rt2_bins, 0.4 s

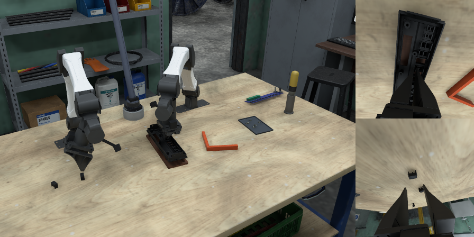R 345 -379 61, -12 -46 -88, 97 -24 0, 40. L 315 -9 49, 1 0 -100, 16 99 0, 6. Camera 1456 -687 853, -74 48 -48, 54 84 0

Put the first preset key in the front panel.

0 128 128 128 128 128 128 119 129 128 137 128 128 128 233
